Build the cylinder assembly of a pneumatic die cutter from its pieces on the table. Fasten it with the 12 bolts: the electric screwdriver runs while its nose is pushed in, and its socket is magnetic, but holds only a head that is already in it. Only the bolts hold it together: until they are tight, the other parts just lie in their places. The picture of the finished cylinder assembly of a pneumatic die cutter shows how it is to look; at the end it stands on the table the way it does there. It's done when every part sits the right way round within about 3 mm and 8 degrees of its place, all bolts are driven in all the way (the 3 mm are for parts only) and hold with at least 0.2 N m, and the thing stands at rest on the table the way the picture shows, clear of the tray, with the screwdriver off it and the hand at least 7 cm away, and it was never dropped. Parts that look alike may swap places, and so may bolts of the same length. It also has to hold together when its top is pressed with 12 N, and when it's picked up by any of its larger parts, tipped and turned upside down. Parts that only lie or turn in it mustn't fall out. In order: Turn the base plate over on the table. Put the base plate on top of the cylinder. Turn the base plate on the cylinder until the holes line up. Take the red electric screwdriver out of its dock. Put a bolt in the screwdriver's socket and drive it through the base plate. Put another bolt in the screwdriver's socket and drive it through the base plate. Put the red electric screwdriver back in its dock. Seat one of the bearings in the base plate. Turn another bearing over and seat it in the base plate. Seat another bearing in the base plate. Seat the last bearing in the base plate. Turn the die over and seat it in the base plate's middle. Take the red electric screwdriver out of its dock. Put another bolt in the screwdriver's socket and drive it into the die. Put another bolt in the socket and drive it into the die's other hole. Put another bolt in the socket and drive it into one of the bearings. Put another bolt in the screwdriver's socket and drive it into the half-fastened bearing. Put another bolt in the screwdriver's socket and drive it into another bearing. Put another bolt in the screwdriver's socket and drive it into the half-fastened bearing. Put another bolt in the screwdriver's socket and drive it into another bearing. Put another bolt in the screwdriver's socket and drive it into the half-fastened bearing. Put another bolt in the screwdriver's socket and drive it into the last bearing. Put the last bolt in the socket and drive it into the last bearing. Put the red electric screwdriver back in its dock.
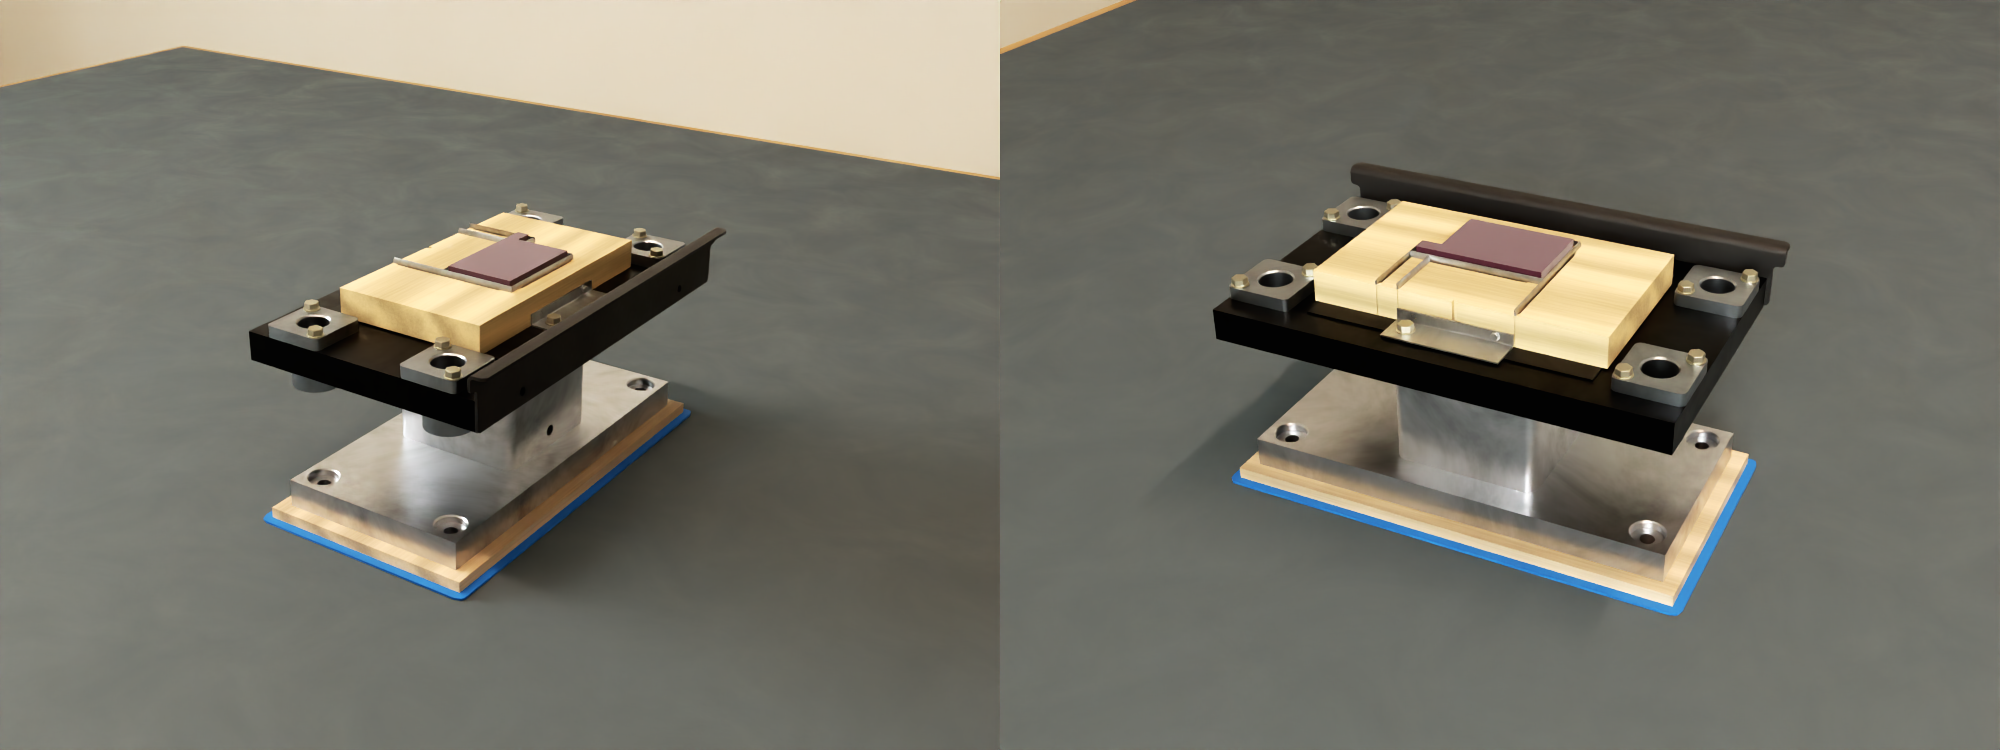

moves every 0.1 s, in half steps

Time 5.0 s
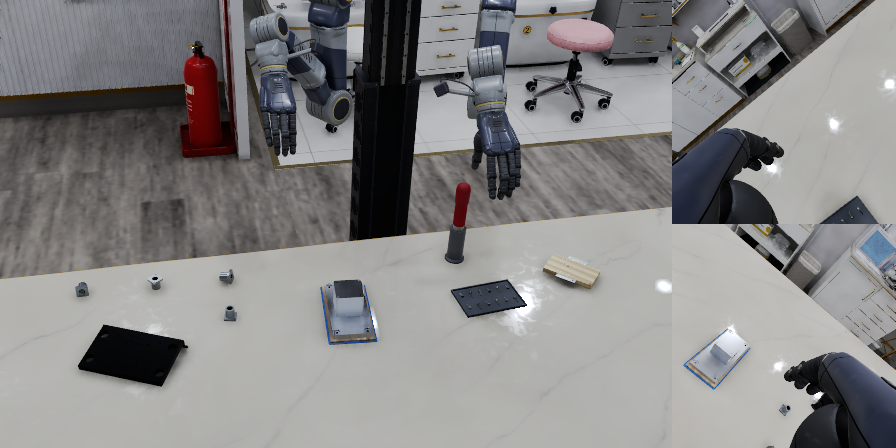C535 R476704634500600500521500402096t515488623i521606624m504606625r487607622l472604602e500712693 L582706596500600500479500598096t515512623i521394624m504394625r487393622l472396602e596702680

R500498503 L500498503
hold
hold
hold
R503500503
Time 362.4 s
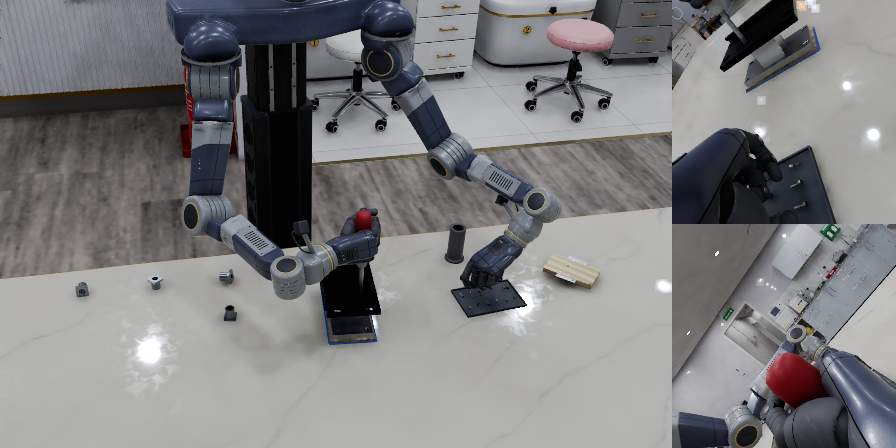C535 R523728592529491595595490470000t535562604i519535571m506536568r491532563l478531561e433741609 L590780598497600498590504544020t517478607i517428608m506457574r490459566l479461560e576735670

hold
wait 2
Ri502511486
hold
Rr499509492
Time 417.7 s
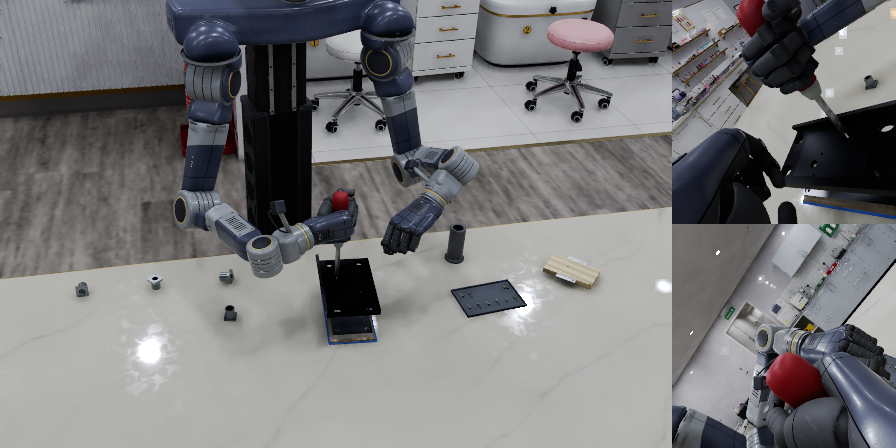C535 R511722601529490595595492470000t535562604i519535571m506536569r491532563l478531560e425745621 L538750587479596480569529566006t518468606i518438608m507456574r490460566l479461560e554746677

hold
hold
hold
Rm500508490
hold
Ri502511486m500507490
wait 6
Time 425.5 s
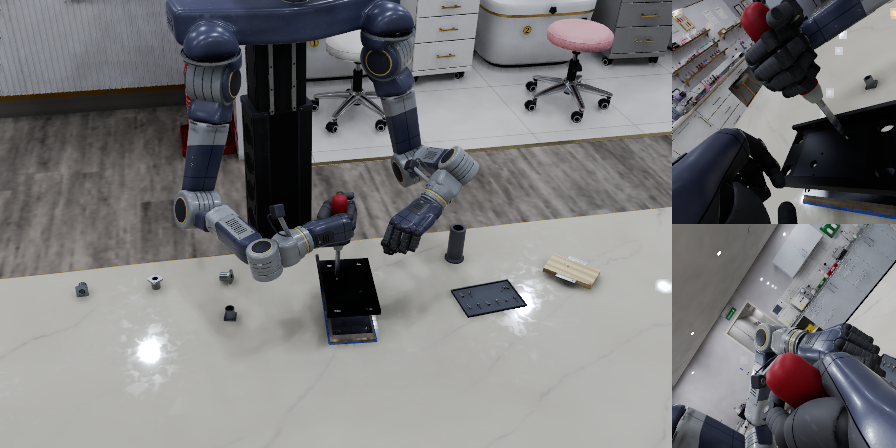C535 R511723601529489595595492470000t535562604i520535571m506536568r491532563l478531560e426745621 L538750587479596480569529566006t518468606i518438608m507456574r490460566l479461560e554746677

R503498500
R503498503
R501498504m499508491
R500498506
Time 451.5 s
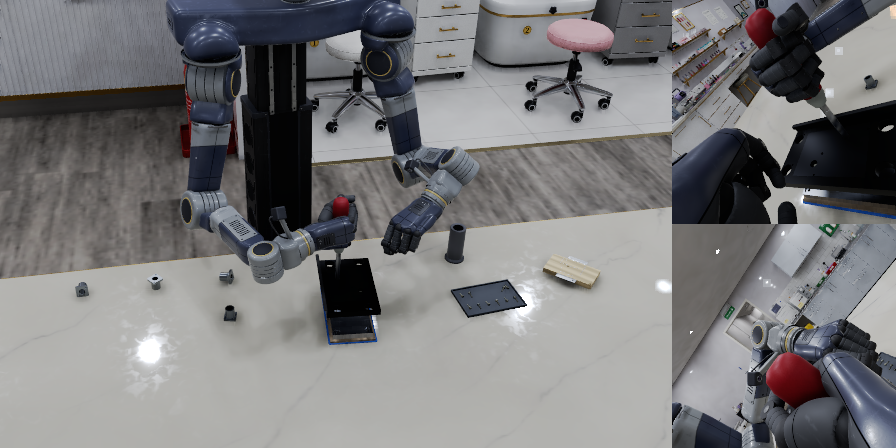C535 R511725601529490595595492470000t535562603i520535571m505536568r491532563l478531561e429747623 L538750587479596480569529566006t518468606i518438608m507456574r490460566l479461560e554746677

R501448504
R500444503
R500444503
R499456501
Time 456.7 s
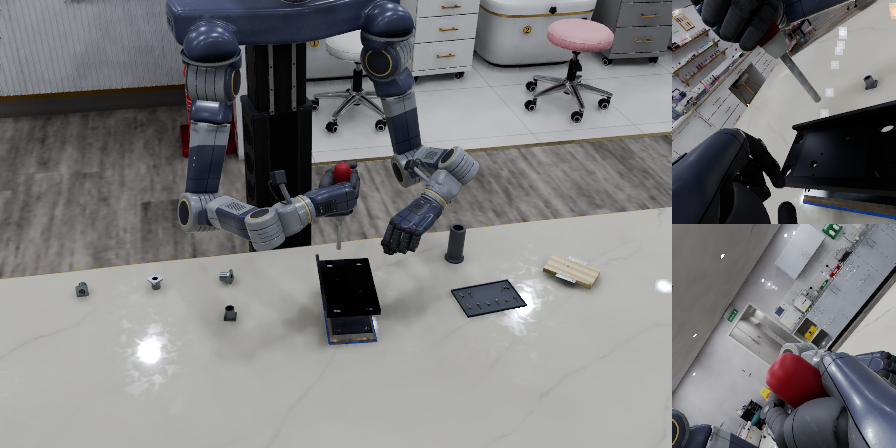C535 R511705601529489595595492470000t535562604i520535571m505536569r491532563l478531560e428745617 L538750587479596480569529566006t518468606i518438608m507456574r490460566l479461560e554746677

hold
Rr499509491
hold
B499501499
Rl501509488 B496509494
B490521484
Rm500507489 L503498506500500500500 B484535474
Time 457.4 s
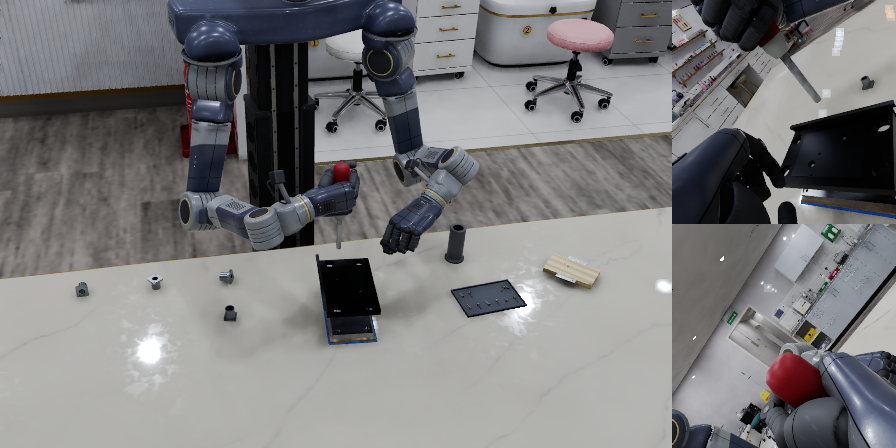C535 R511705603531489594594492468000t535562604i520535571m505536569r491532563l478531560e430745622 L538751588479596481571528565006t518468606i518438608m507456574r490460566l479461560e557746679

B480545467
B478550463
B477550462
B479546465
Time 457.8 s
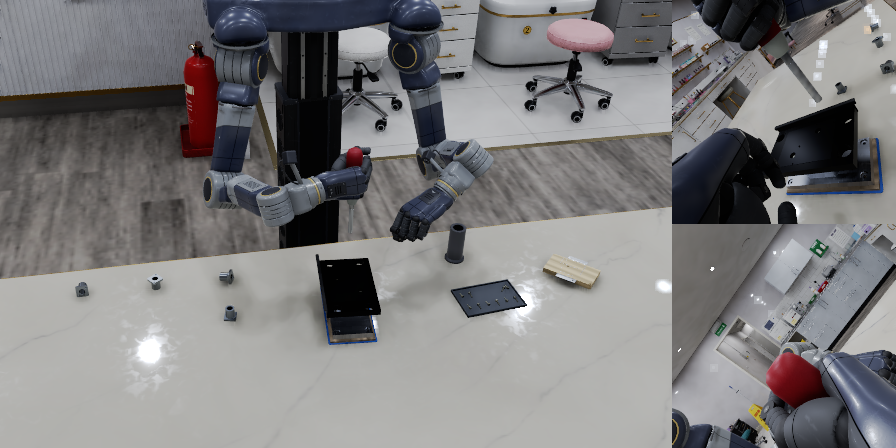C535 R520705618541489591590492458000t535562604i520535571m505535568r491532563l478531560e440745644 L545750599477596483577529557006t518468606i518438608m507456574r490460566l479461560e572746686

B483537471
Rm500508491 L496500499 B489525481
B495512492
R492498497 B497506499
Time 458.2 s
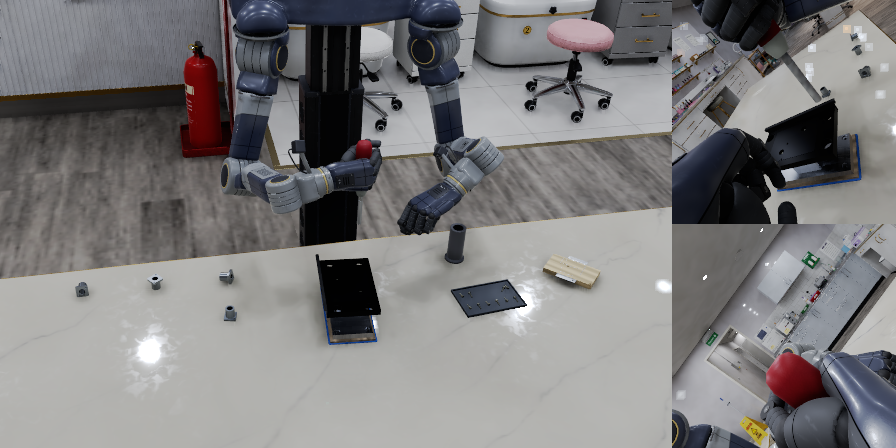C535 R526705624547489588588492453000t535562604i520535571m505536568r491532563l478531560e447745655 L549750605476596484580529552006t518468606i518438608m507456574r490460566l479461560e582746689

B493511500
Rl500508488 B486522500
Rr499509492 B480533500
B474541500
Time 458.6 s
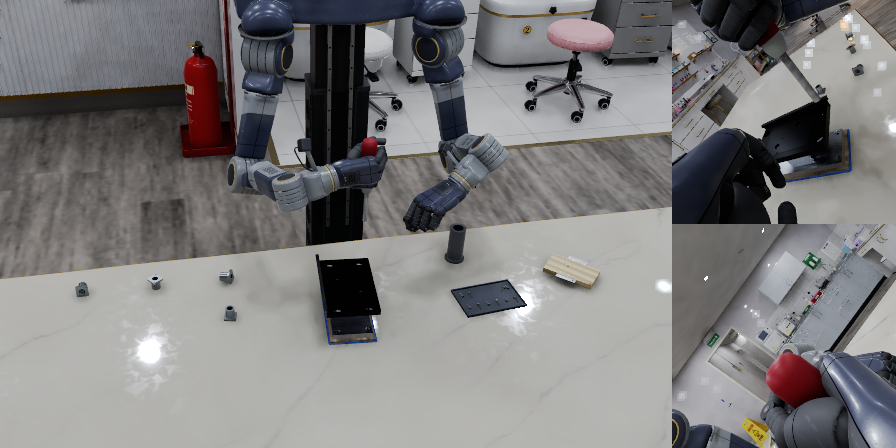C535 R531705630547489588588492452000t535562604i520535571m505536568r491532563l478531560e454745662 L554750611476596485581528552006t518468606i518438608m507456574r490460566l479461560e589746697

B470548500
B468552500
B467554500
Rm501508491 B466555500
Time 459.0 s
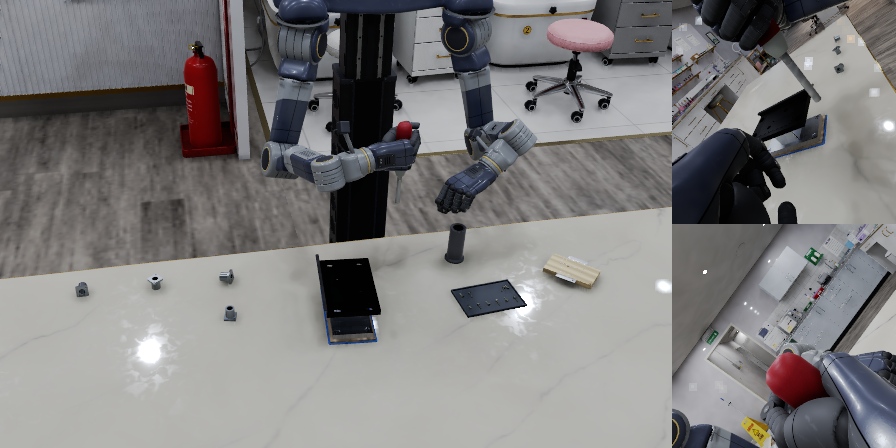C535 R551705648547489588588492453000t535562604i520535571m505536568r491532563l478531560e473745680 L574750629476596485580529552006t518468606i518438608m507456574r490460566l479461560e608746715

R500498503 B467554500
B469552500
B471547500
B475541500
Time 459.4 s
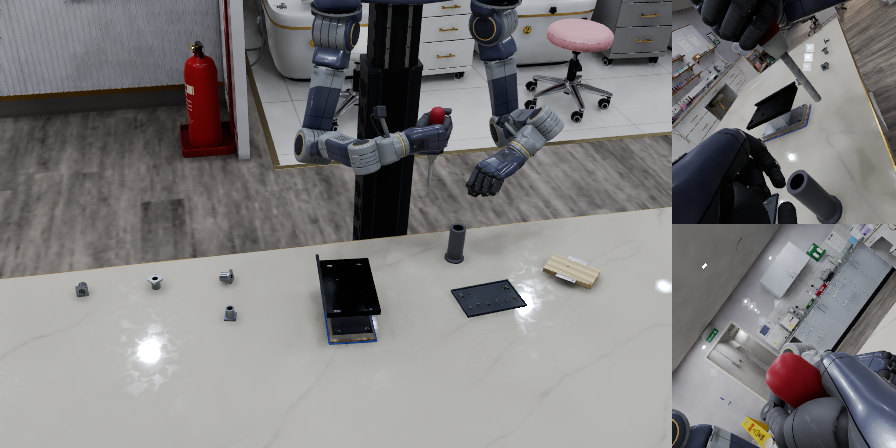C535 R571704667547489588588492453000t535562604i520535571m506536568r491532563l478531560e492745698 L594750648476596484580529552006t518468606i518438608m507456574r490460566l479461560e627746733

Rm500508491 B480533500
B485524500
B491514500
hold
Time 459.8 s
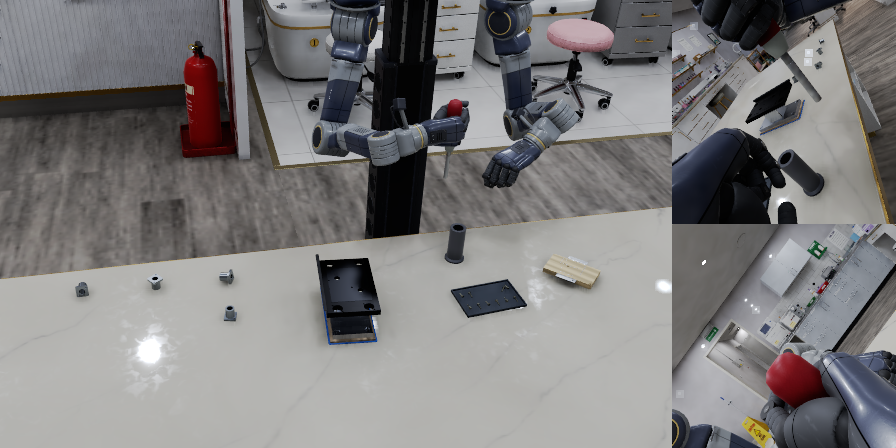C535 R581704676546489588588492453000t535562604i520535571m506536568r491532563l478531560e502745707 L604750657476596484580529552006t518468606i518438608m507456574r490460566l479461560e637746741

Rl501509488
hold
hold
hold
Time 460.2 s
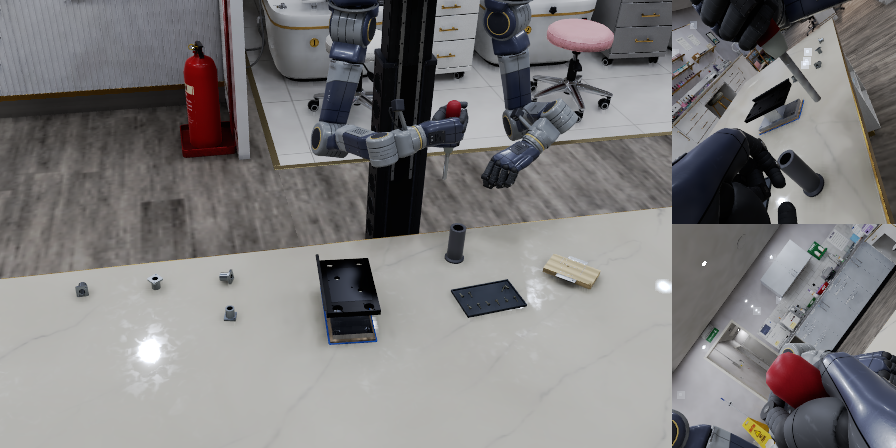C535 R580705675547489588588492453000t535562604i520535571m506536568r491532563l478531560e502745707 L603750656476596485580528552006t518468606i518438608m507456574r490460566l479461560e637746741

hold
Rm499508492
hold
hold
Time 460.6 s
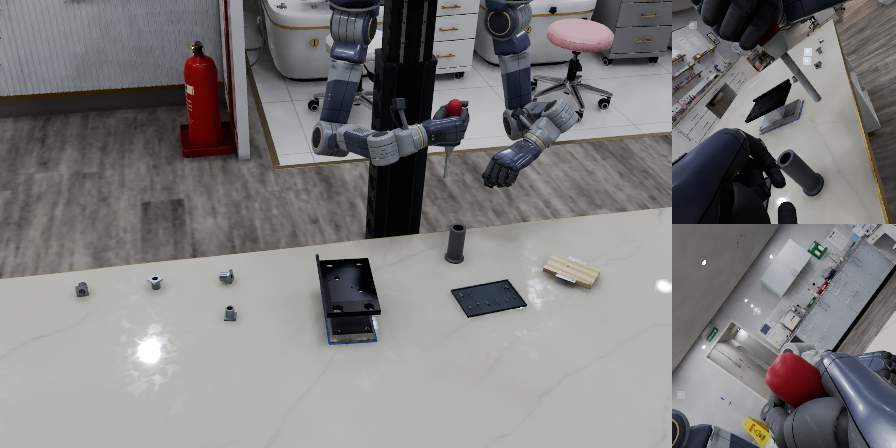C535 R580705676547489588588492453000t535562604i520535571m505536569r491532563l478531560e502745707 L603750656476596485580529552006t518468606i518438608m507456574r490460566l479461560e637746742

Rm500508491
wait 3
Rl500508488
hold
Rm501507490
Ri501512487
hold
Rr500509491
hold
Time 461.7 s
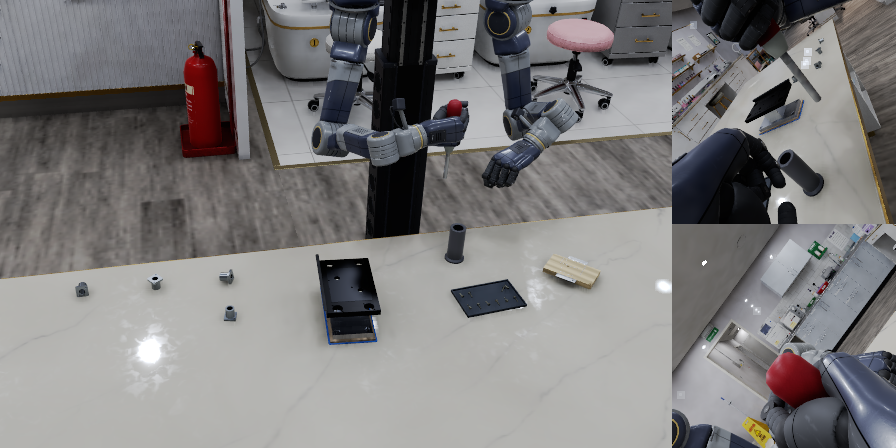C535 R580705676547489588588492453000t535562603i520535571m506536568r491532563l478531560e502745707 L603750656476596485580529552006t518468606i518438608m507456574r490460566l479461560e637746742

Rm500508490
Ri502511486r499509491
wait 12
Rm499508490
hold
R501500496499504501500 L500490503501496499500
R503504486499510501500r499509491 L501478504503490497500
R509510472499522499500 L506458506506482492500
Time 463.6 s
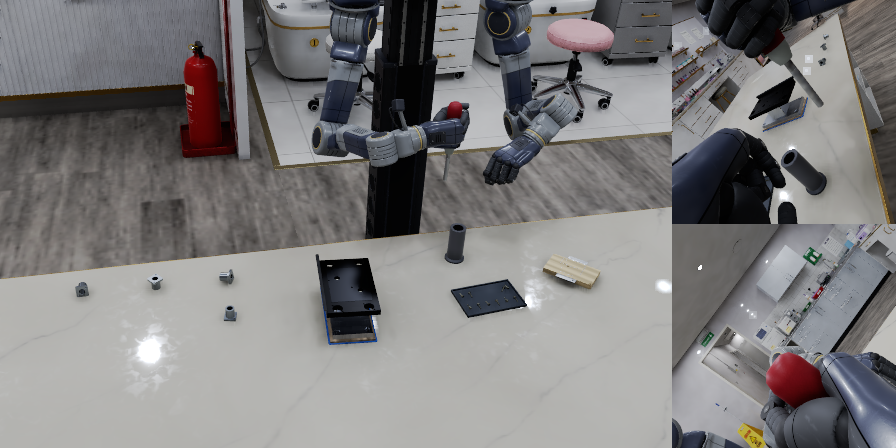C535 R581705673551489585585492448000t535562603i520535571m505536568r491532563l478531560e502745708 L604747657478597485578526557006t518468606i518438608m507456574r490460566l479461560e637746741

R517518458499532499500l501509488 L507438507510472487500
R523522443499540501500m500508491 L508420506514466486500
R527524434499546501500 L508408503516462484500
R531526427497550500500 L508408500517462486500
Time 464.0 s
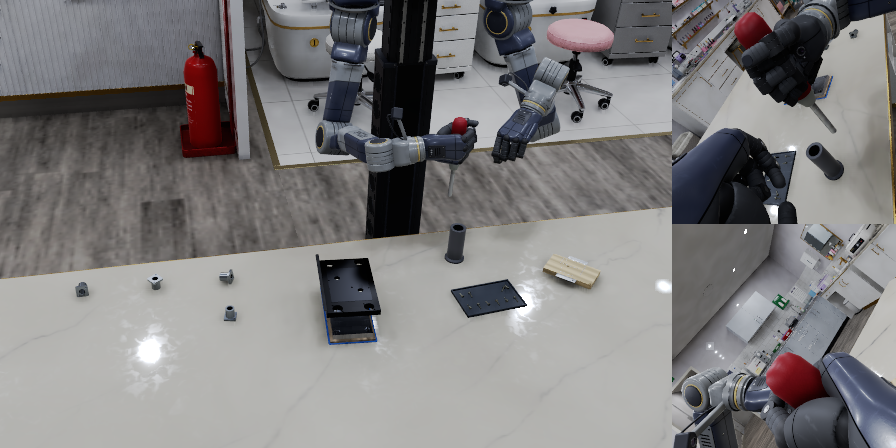C535 R587711659575489565565491424000t535562603i520535571m505536568r491532563l478531560e504747712 L607730657493599492563511577006t518468606i518438608m507456574r490460566l479461560e646740730

R533528422497552500500 L507416501516464487500
R528528427500552500500 L506436503513472490500e537442427
R523526438500546500500m501508491 L501458507508480494500
R518518456499534501500 L500478506e517474477
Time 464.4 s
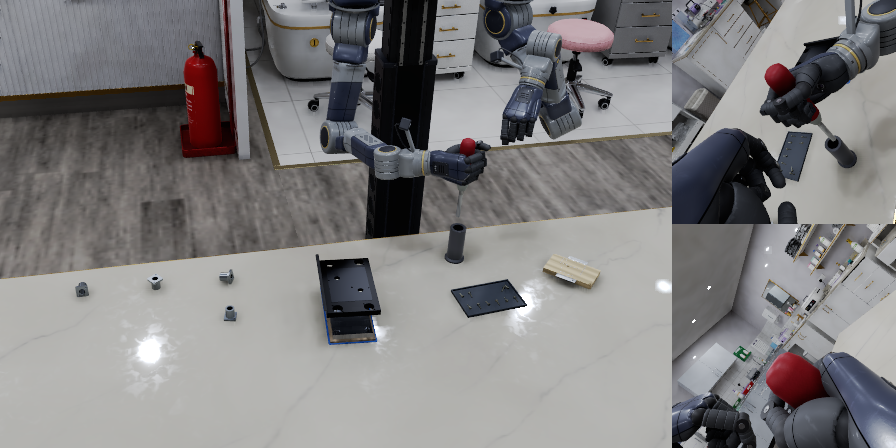C535 R594717642592489536536491407000t535562603i520535571m506536568r491532563l478531560e507748717 L608718658500600499547501588006t518468606i518438608m507456574r490460566l479461560e653729714

R511510475499522501500 L499490504501498499500
R506504489500512500500
Rm500508491
L499500501
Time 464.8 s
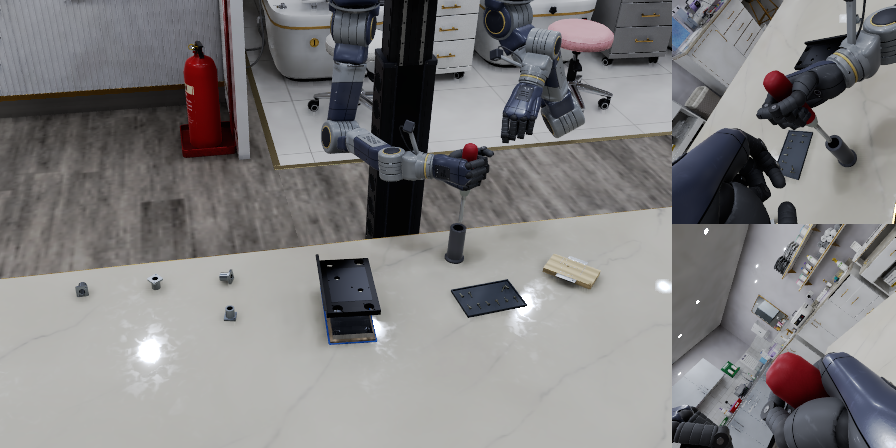C535 R595718639595488529529491405000t535562603i520535571m506536568r491532563l478531560e508748718 L608717658500600500547500588006t518468606i518438608m507456574r490460566l479461560e655727713

R500498503500500503500
hold
hold
hold
Ri502511485
Rl500508488
hold
hold
hold
hold
hold
Rm499508491
hold
hold
hold
hold
hold
Rm500508491
hold
hold
hold
Ri501511486m501508492
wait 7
R499500501m500508491
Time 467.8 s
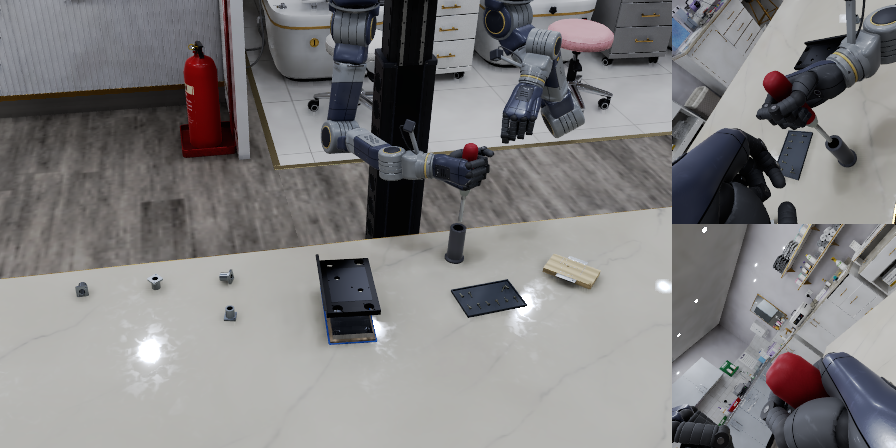C535 R595718639595489529529491405000t535562603i519535571m506536568r491532563l478531560e508748718 L608717658500600500547500588006t518468606i518438608m507456574r490460566l479461560e655727713

R499504501i502511486
R497508503
R499510504
R499510501
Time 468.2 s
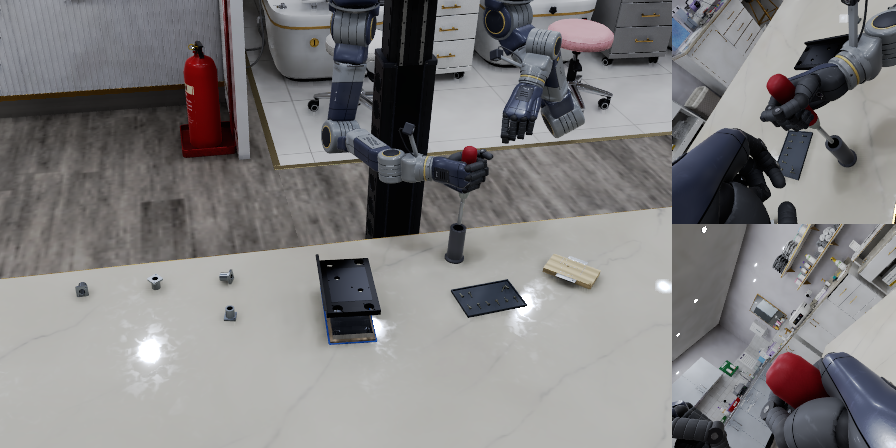C535 R595720639595489529529491405000t535562603i520535571m506536568r491532563l478531560e508748718 L608717658500600500547500588006t518468606i518438608m507456574r490460566l479461560e655727713

R499508501
R499508501
R499508501
R499508501
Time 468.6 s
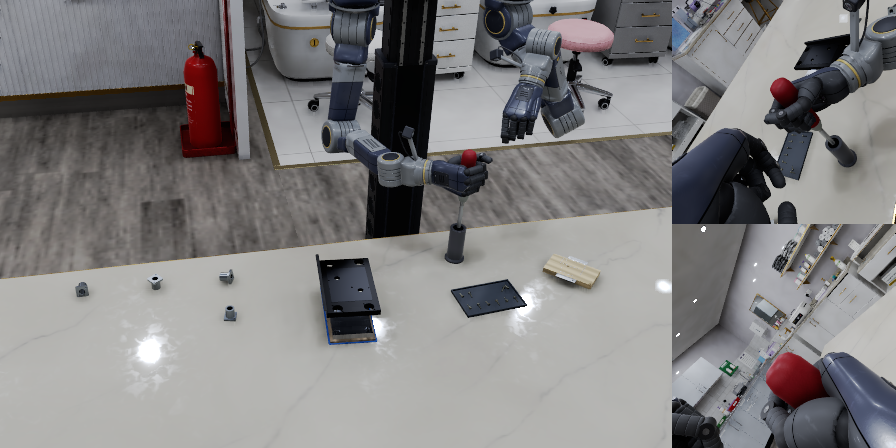C535 R595723639595489529529491405000t535562603i520535571m506536568r491532563l478531560e508748719 L608717658500600500547500588006t518468606i518438608m507456574r490460566l479461560e655727713

R499510501
R497510503m499508491
R497510503
R499510501
